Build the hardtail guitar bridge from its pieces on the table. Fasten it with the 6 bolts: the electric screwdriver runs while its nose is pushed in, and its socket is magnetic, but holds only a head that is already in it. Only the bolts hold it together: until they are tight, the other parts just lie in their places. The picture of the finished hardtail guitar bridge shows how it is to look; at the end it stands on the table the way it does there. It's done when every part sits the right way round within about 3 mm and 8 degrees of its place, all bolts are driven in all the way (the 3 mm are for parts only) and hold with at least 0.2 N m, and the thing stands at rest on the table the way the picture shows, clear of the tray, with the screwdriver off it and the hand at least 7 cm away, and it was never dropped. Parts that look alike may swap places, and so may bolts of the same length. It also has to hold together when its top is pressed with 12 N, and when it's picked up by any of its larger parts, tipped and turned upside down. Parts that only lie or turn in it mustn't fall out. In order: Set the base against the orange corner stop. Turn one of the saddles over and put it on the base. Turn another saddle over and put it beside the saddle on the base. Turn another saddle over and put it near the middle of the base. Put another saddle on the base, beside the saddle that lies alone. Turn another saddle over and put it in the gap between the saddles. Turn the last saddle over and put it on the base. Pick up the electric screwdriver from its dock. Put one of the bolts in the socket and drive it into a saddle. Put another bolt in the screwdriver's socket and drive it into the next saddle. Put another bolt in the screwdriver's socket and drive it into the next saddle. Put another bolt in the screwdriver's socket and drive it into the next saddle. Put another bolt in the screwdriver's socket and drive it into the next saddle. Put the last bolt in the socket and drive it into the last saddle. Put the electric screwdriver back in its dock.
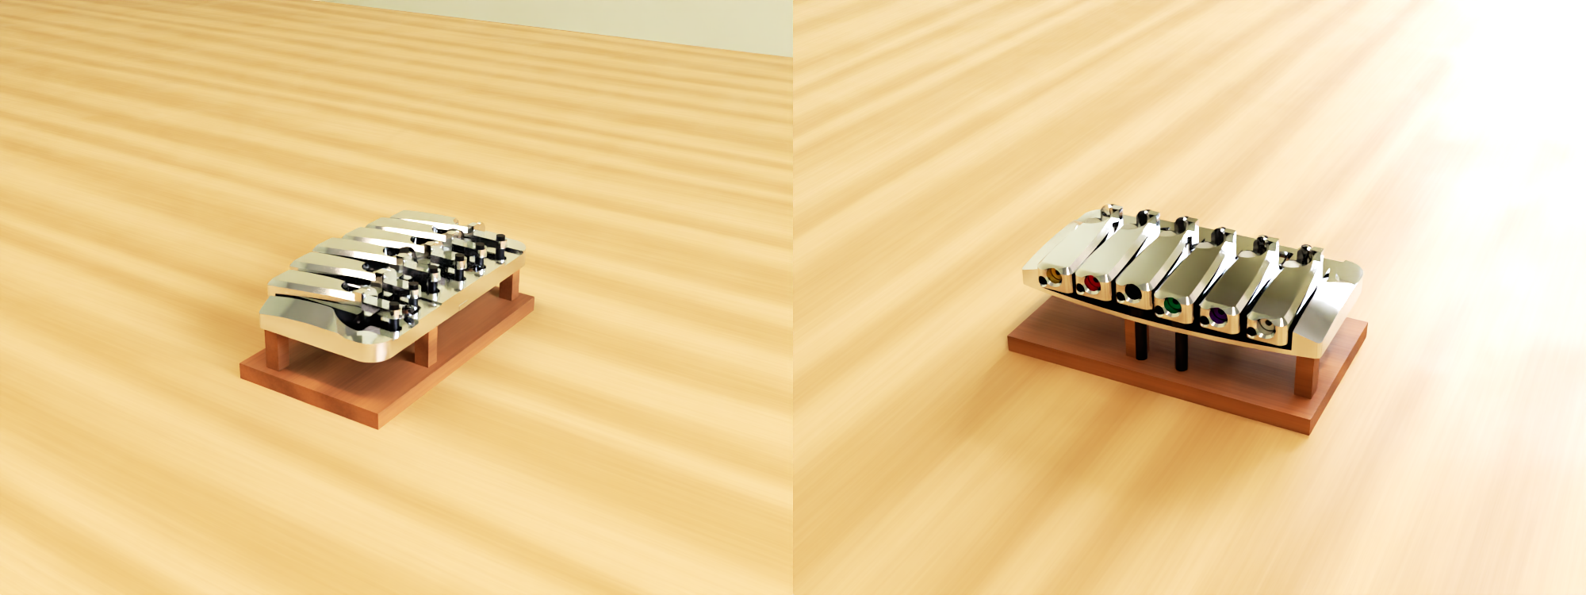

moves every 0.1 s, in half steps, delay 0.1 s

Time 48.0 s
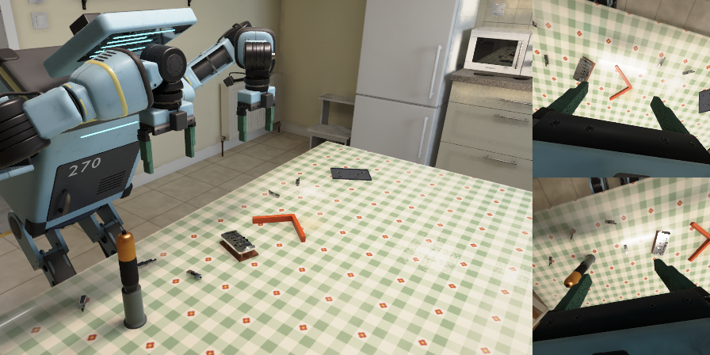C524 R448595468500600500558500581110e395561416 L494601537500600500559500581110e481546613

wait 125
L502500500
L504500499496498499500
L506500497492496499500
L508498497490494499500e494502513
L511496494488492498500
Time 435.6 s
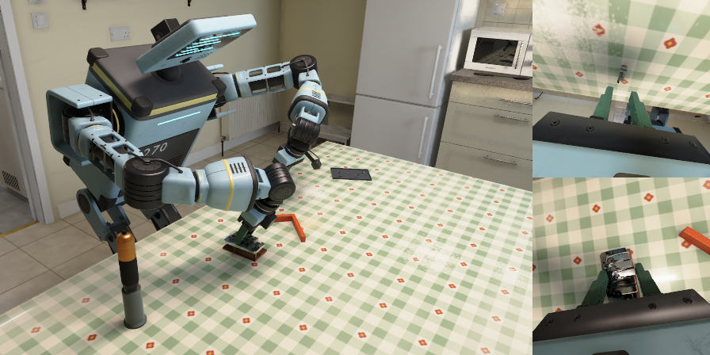C524 R487660498460588525553500585049e435604462 L512652576464588530435500424030e534573630

hold
R500500498
R497500496
hold
R500500500
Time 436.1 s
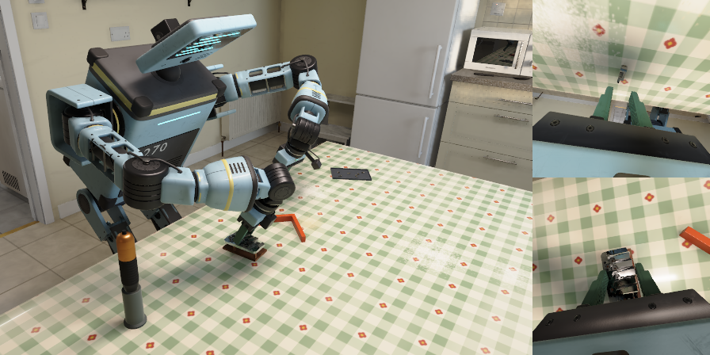C524 R487660498460588525553500585049e435604462 L512652576464588530435500424030e534573630

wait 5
R498500500
hold
hold
R500502498
hold
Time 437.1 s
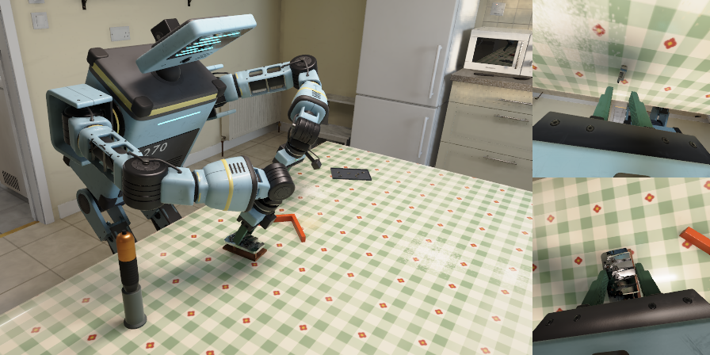C524 R487660498460588525553500585049e435604462 L512652576464588530435500424030e534573630

R498502500
R498502500
hold
hold
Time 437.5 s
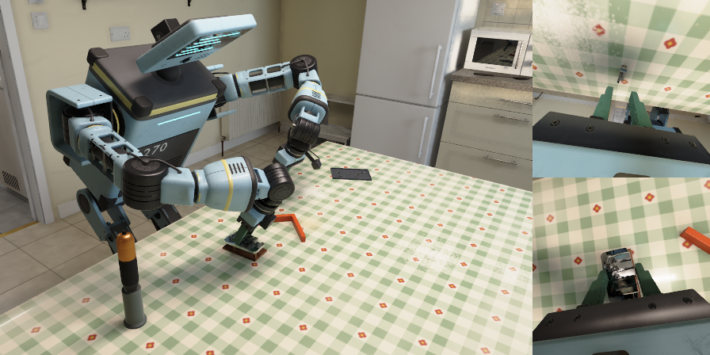C524 R487660498460588525553500585049e435604462 L512652576464588530435500424030e534573630

hold
Re498518502
hold
hold
hold
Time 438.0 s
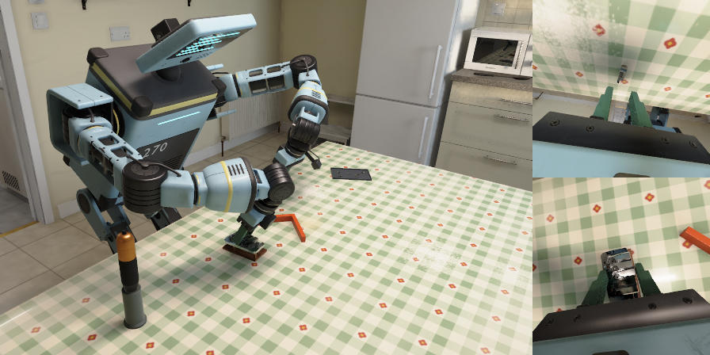C524 R487660498460588525553500585049e435606462 L512652576464588530435500424030e534573630

hold
R498500500500498500514
R498500500500498500507
hold
hold
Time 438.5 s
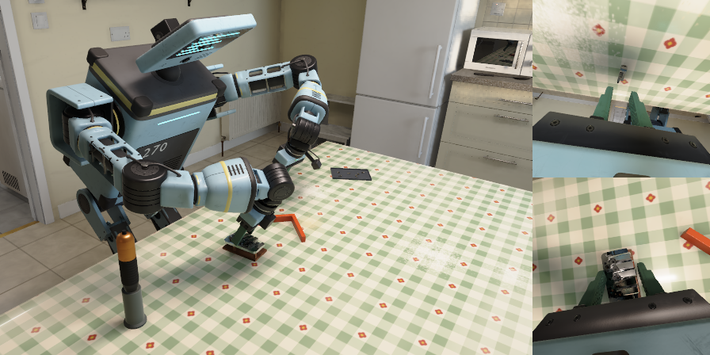C524 R486660498460588524552500585056e435606462 L512652576464588530435500424030e534573630

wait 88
R502496498 L498506500
R502488498e502486500 L498514502
R500474500e503470495 L495530507
R500458502 L491546511500502500500
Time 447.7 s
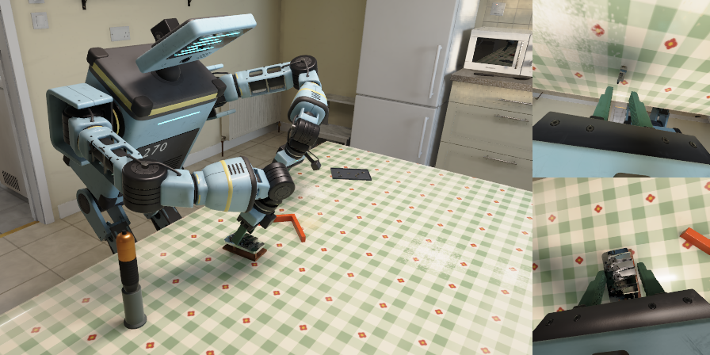C524 R487658498460588524552500585056e435603462 L512654576465589530435500424030e534574630

R498448502e501460496 L490552512
R498442502e499448496 L491548509500502500500e506538503
R498454500 L495538507
R500470500 L497528505
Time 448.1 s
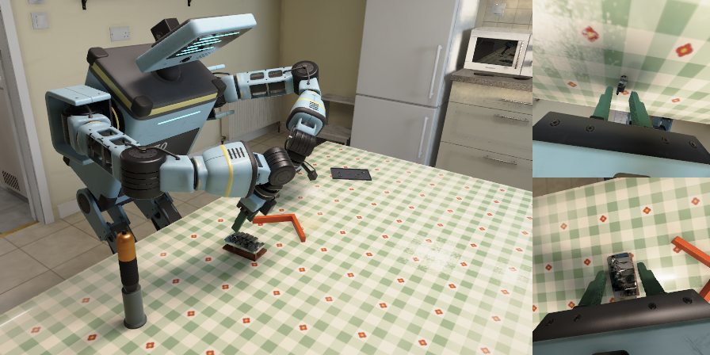C524 R486647498460588524552500585056e435594461 L509665578465588531434500425030e536582630

R502482500 L500514500
L500506500
hold
hold
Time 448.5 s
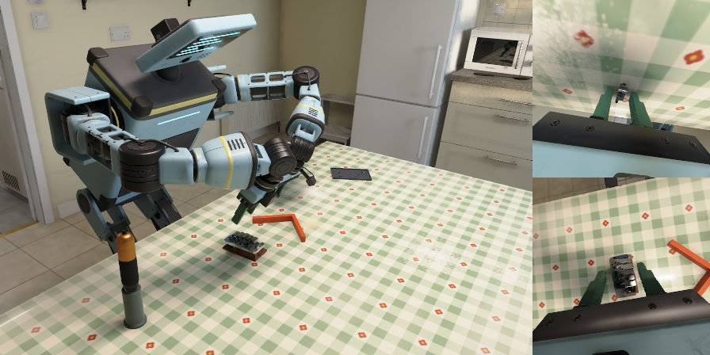C524 R487644498460588524552500585056e435593461 L509668578465588531434500425030e536583629

L500498500500500500480
hold
hold
hold
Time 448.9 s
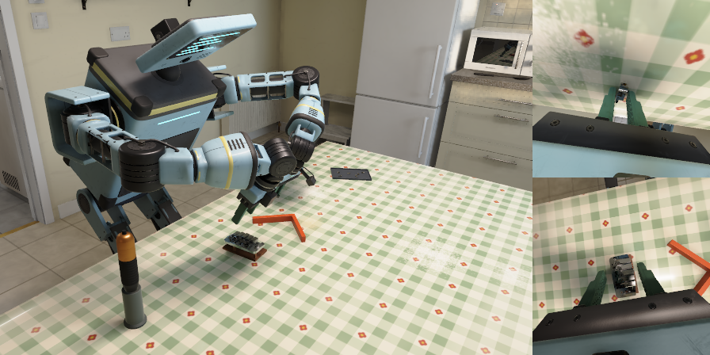C524 R487644498460588524552500585056e435593461 L509667578465588531434500425013e536583629

hold
L500500500500500500497
L500500500500500500497
L500500500500500500505
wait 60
L500494500
L500484500
L499466494498502502500
L496448488497504505500
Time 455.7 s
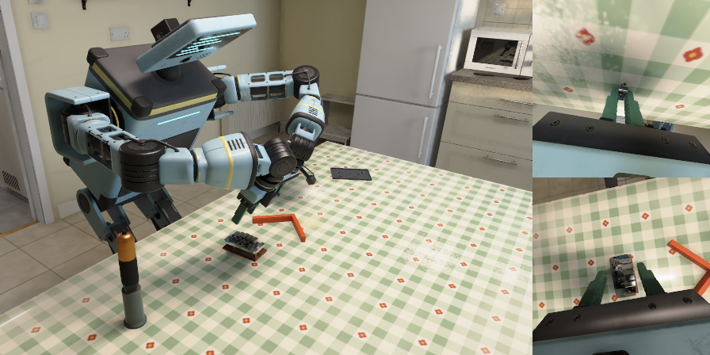C524 R487644498460588524552500585056e435593461 L509665578465588531434500425013e535581630

L491446481492508513500
L488458473487512522500
L488474471484514527500
L488482471482516527500
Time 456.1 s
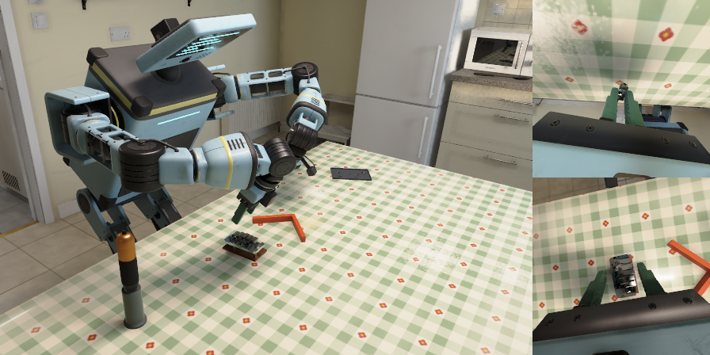C524 R487644498460588524552500585056e435593461 L507655574457586527430486430013e535580631

L486486474480516527500
L486488474479516525500
L488488471477514525500
L488490469477514525500
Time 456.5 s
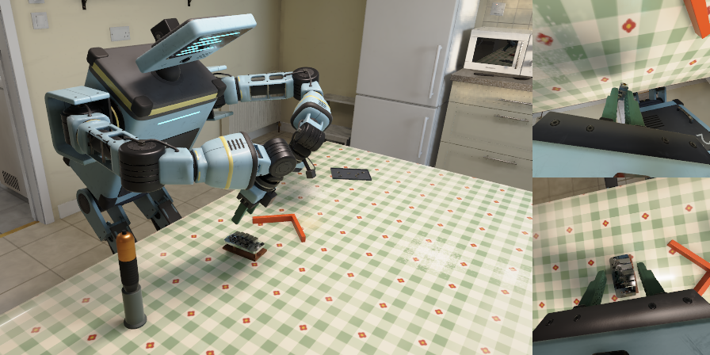C524 R487644498460588524552500585056e435593461 L504651567442579519427459445013e536585630

L488492471475512524500
L488492471475512524500
L488492471475512524500
L488492471473512522500e501520492
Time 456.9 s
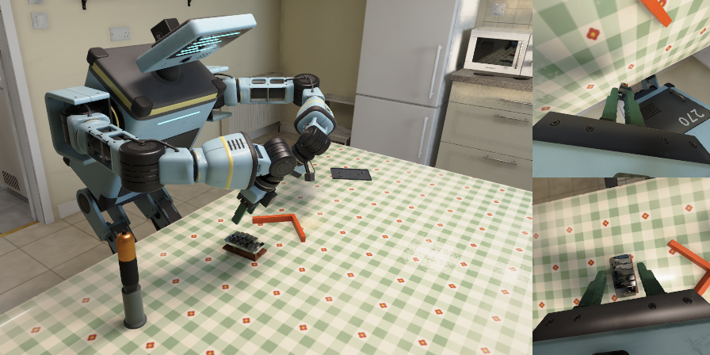C524 R487644498460588524552500585056e435593461 L502650560430570512432438462013e536591629

L488490471473510522500
L488490473473508522500
R498498500502502500500 L490490473471508520500
R494496503504504497500 L490490471471508520500
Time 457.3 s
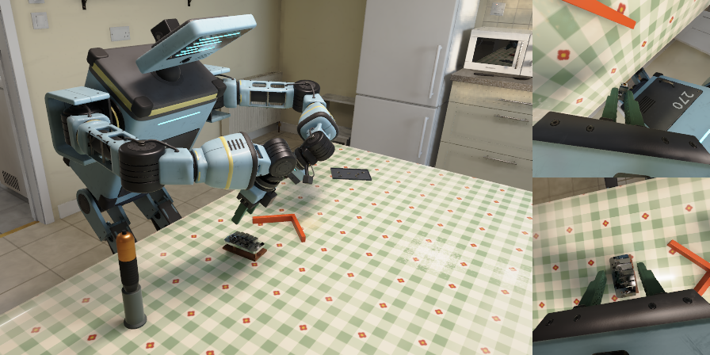C524 R487644498460588525552500585056e435593461 L499648555421561504439423479013e536596628

R493494505507508493500 L490490471471508520500
R493492507513514490510e470498476 L488490473468506519500
R495494507516518488500 L488488473468506519500
R495492509520522483500 L490488471468504519500
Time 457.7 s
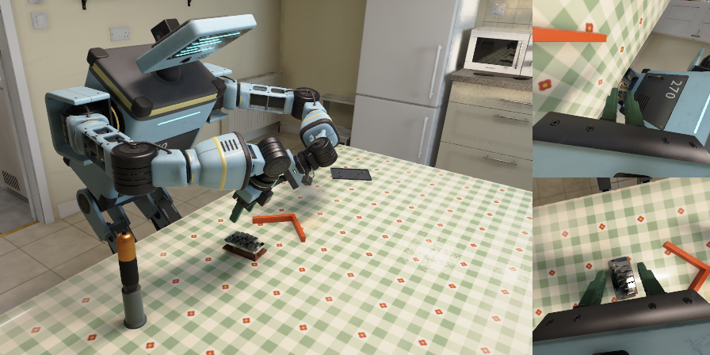C524 R485642499469588536560489580066e429594456 L497645548412548495452412504013e536602626

R495492511522524483500 L490488471468504517500
R495490511524524483500 L490488473468502517500
R497488510524522483500 L490488475468502517500e495522495
R497488510524522484500 L490488473468500515500
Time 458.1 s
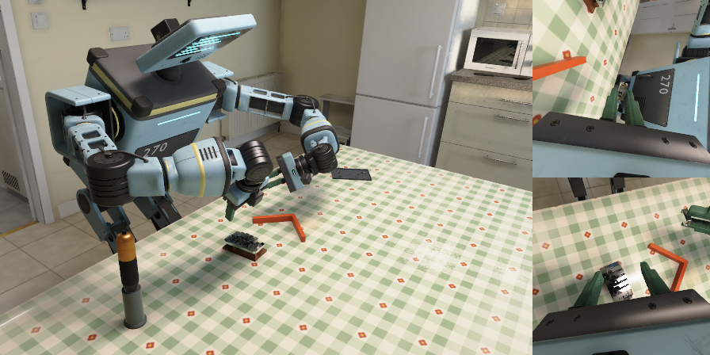C524 R484640501488583554570468564066e417598449 L495642542407534487463411527013e535609624

R497488510524524484500 L490488471468500515500
R495490509524524484500 L490488473466498515500
R495488509526522484500 L490488473466498515500
R495488509526522484500 L492490471465496513500
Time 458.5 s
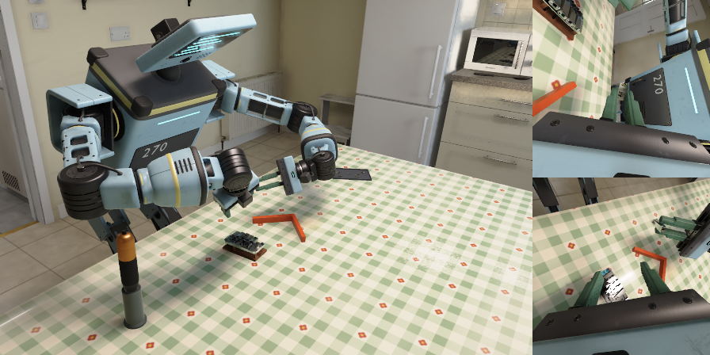C524 R483638504508572569574450544066e405603444 L493640536404520479472417549013e533615623

R495488509526522484500 L492490471465496513500
R495488509526522486500 L494488471467494513500
R497488508526522486500 L494488471467492513500
R497486508526520486500 L492488473465492511500
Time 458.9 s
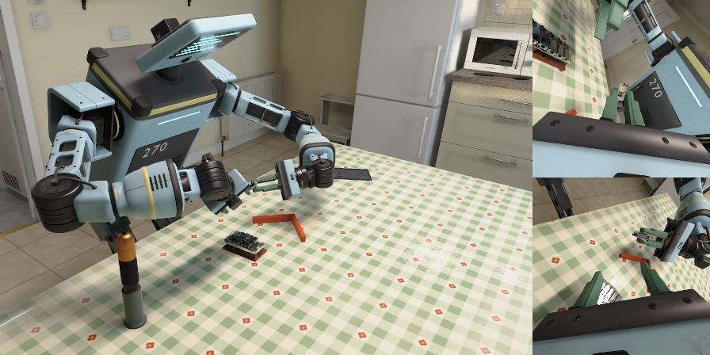C524 R482635505527556579574435521066e393609442 L491637530404505472477430567013e530623620

R497486508528520484500e449522499 L492488471465492511500
R497486508528520484500 L492488469467490511500
R499486508528520486500 L491488467469490510500e488524484
R501486510528520486500 L491488465473490508500
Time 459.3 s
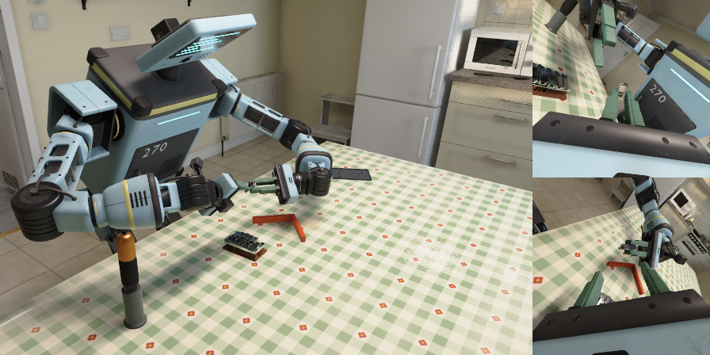C524 R482632507544535583567426495066e383615443 L490635523406490466476447582013e527629617

R504490516525518488500 L491490467482492504500
R509496523519514489500 L492492473490496503500
R514500526513508492500 L496494482
R516502524
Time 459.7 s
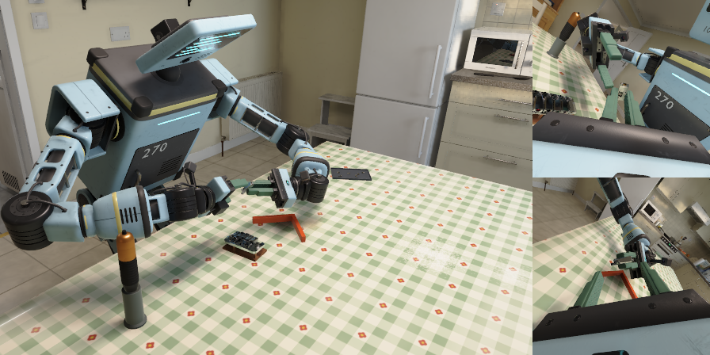C524 R483631511554520581560423478066e380621445 L488633518408485464474454585013e526632613

R510502517 L500500500
hold
R500500500
hold
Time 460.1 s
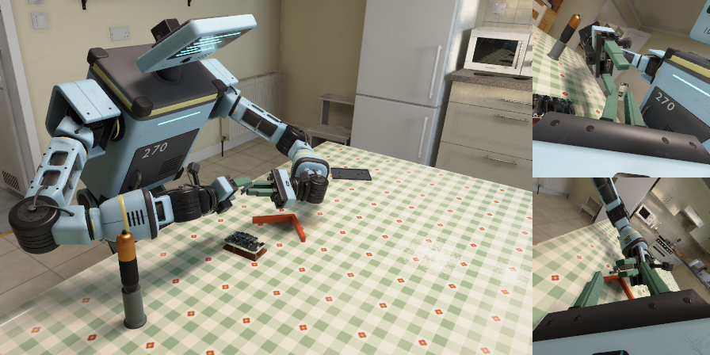C524 R485631513555518582560423477066e381622445 L488633517408485464474454585013e526632613

hold
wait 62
R503502504
R505502509500502502500
R510504515498502502500
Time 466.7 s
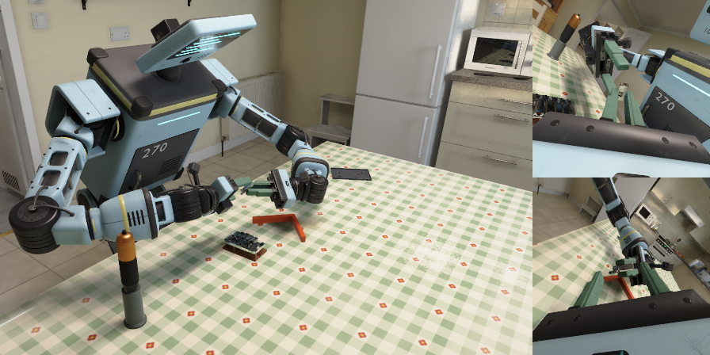C524 R486631515556519581560424477066e382622445 L488633517408485464474454585013e526632613

R511504519498502502500
R510504517
R508504513
R505502505
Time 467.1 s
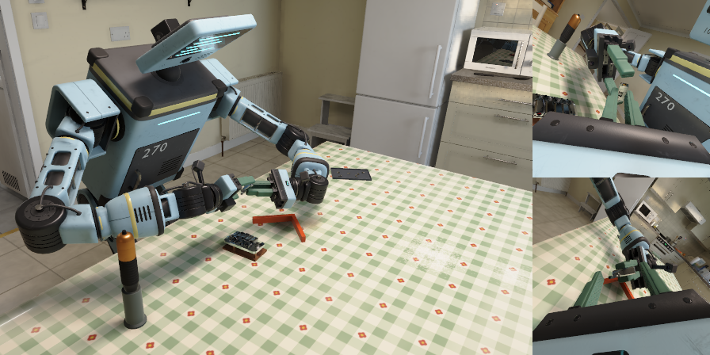C524 R488632518556520581561424477066e385622445 L488633517408485464474454585013e526632613

R502500502
hold
R500500500500500500476
hold
hold
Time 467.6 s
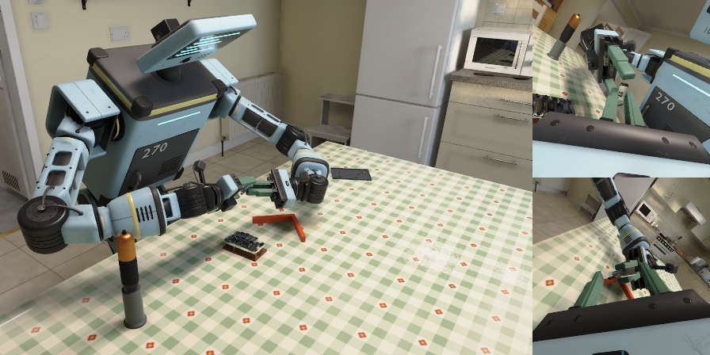C524 R488632518556520581561424477052e385622445 L488633517408485464474454585013e526632613

hold
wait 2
R500500500500502500504
hold
R500500500500500500500
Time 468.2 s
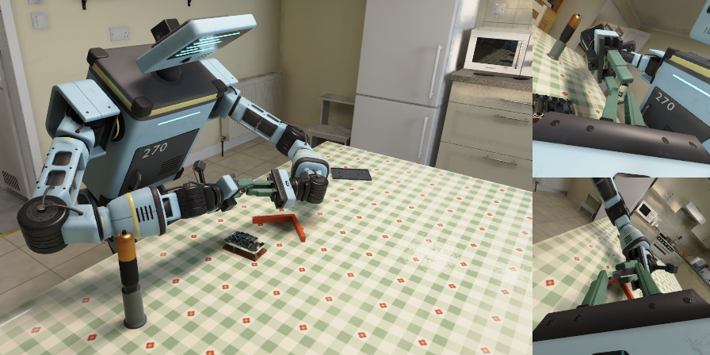C524 R488632518556520580561424477049e385622445 L488633517408485464474454585013e526631612

hold
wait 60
L500500500500500500517
hold
hold
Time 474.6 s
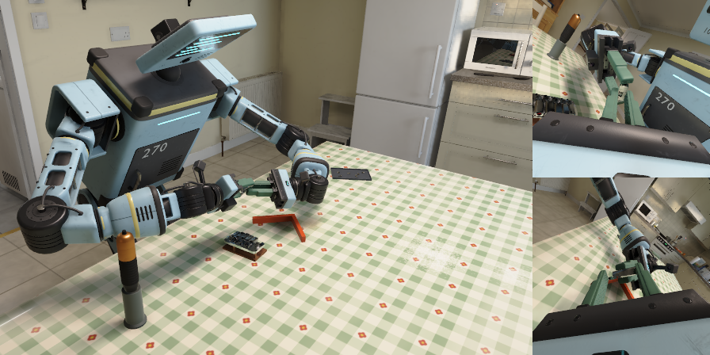C524 R488632518556520580561424477049e385622445 L488633517408485464474454585029e526632613

hold
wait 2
L504500501
L513502504
L525504509
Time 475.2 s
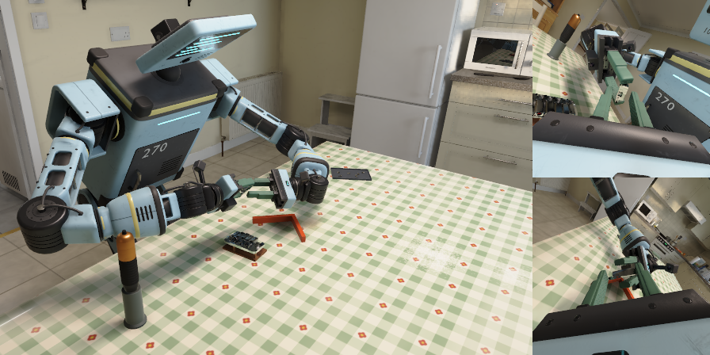C524 R488632518556520580561424477049e385622445 L489633518408485464474454585030e526631613

L540506515
L549500517
L549490519
R501500496498500500500 L536484515
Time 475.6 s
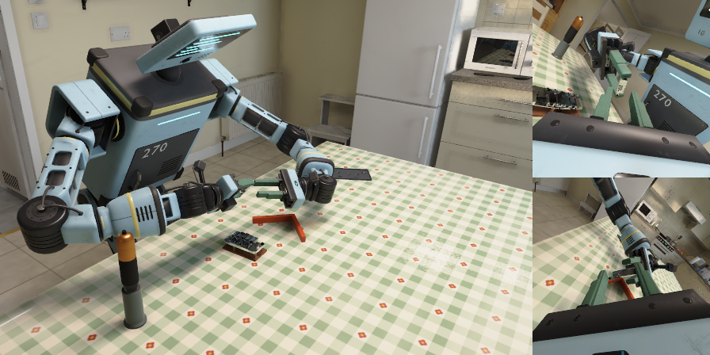C524 R488632518556520580561424477049e385622445 L498633521408485464474454585030e527630614

R505504491496498503500 L515482506
R508510485491494505500 L502484500
R510514482485490508500
R508516483479486511500e531468494
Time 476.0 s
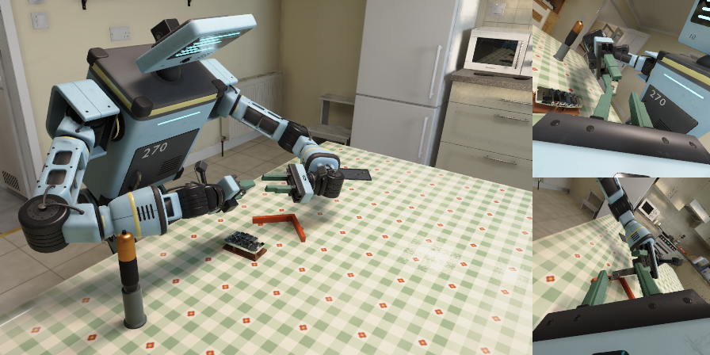C524 R489633516553525581563425482049e388620445 L501630522408485464474454585030e527628615

R508518485476482514500
R508516483474480514500
R505518481472480514500
R505516479472480514500
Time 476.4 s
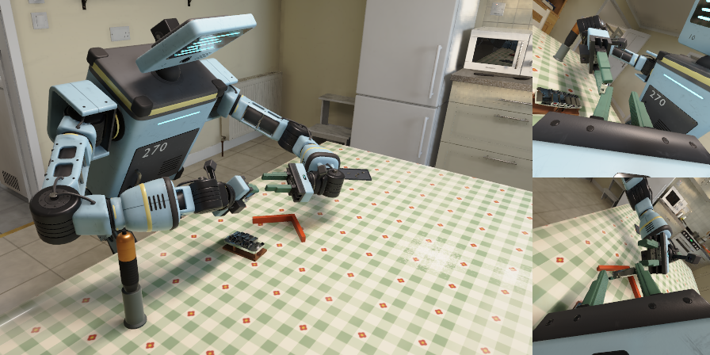C524 R491638512537547580572431508049e397613444 L501630522408485464474454585030e527628615

R505516481472480516500
R505514481474478516500
R505514479474478516500
R505514479474478516500e552464513
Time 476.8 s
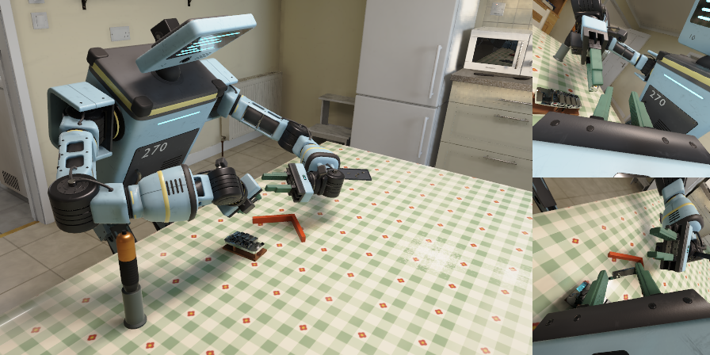C524 R492641507518566573576443533049e408606446 L501630522408485464474454585030e527628615

R505514479474478516500
R505514477476476516500
R505514477476476516500
R505514477476478516500
